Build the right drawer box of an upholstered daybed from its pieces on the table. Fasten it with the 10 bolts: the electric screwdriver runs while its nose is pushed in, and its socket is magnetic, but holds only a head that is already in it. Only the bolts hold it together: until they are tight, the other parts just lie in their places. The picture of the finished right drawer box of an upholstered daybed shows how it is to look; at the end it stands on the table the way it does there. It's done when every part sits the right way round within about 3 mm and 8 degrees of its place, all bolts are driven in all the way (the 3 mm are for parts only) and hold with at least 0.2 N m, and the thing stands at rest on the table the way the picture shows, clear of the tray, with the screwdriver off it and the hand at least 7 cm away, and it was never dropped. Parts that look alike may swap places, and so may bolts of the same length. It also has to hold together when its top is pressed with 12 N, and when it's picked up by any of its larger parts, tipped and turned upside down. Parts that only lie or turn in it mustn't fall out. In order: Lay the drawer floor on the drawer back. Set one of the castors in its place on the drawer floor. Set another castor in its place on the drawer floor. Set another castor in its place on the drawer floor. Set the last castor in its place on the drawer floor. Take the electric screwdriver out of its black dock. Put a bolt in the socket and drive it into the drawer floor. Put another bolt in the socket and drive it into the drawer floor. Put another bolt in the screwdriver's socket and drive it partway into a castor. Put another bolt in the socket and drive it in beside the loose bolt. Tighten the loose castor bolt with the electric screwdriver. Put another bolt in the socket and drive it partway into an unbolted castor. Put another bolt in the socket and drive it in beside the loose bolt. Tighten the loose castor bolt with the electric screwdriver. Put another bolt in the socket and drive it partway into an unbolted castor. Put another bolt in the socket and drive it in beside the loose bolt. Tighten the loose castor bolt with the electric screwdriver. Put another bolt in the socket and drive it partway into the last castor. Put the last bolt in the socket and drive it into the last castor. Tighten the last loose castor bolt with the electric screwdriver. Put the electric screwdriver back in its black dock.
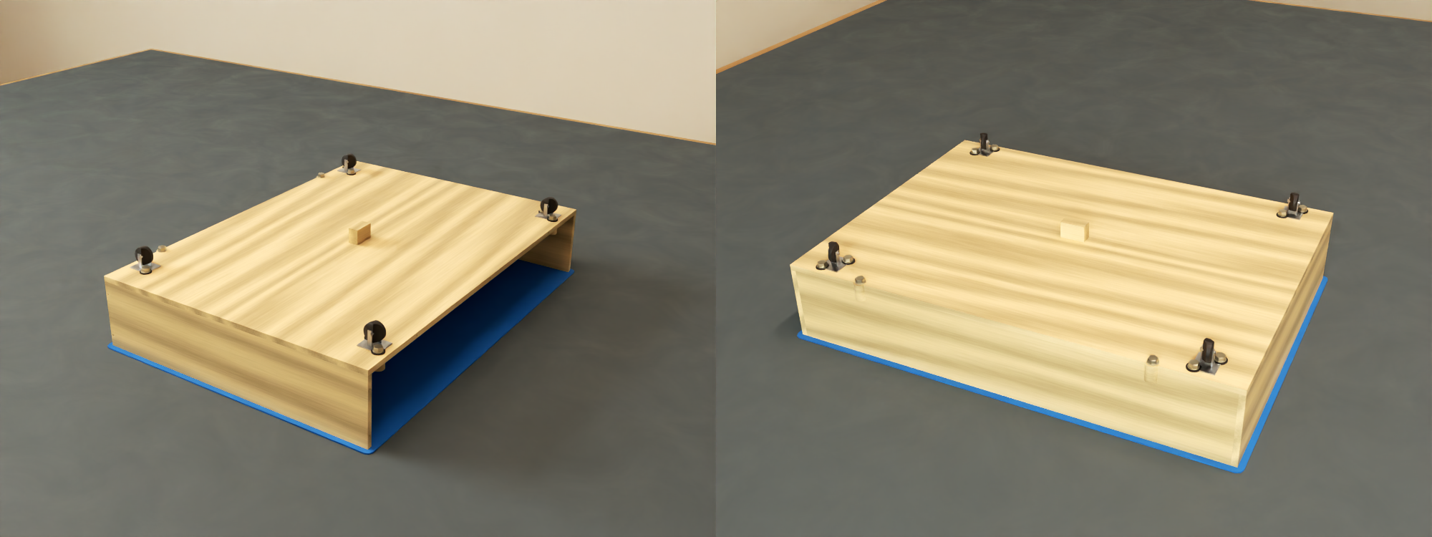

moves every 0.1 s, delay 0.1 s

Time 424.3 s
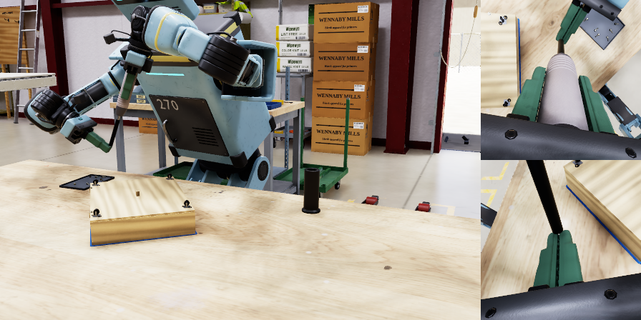C512 R404570593580559489486500401001e337556670 L418532591465594503489493599034e490505539

R501500500500499499510
R500500500500500500500
hold
R497501501 L502496499
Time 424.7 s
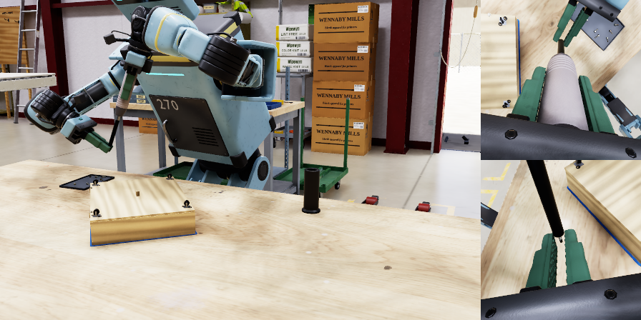C512 R405569593581558489487500401010e337557670 L418532591465593503489493599034e490506539

R492503502501501501500 L505492497500499499500
R488506505501501505500 L503492492501495497500
R487510510502501511500 L494497485501489495500
R487512513503502515500 L487503480501485493500
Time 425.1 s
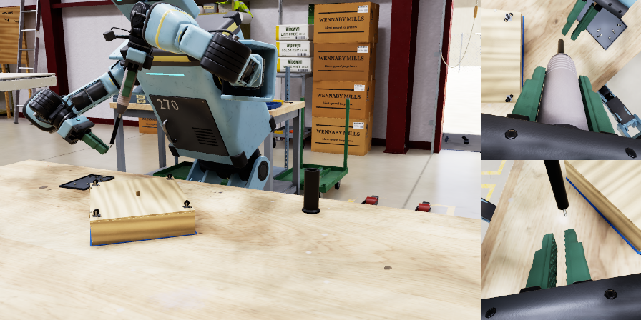C512 R401572595577563489486500401010e336556671 L418530589468595502483492598034e491504539

R488512514503502516500 L485505478501484493500
R489512515503502516500 L485505478501484493500
R490511514504502516500 L485505479500484493500
R489511514504502517500 L484505479500484493500e485493505
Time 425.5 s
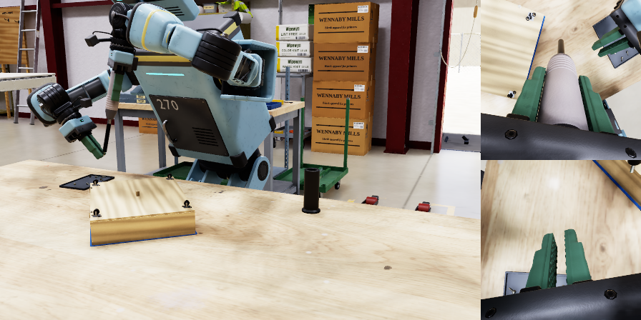C512 R396577601559580490482501402010e332551674 L412533579479598497459494591034e486503540

R489511515503502517500 L484505479501484492500
R489511515503502516500 L484505480501484492500e484493506
R489512516504502516500e495494497 L485506481501484493500e485490507
R489510515503502517500 L485505481500484494500e485488508
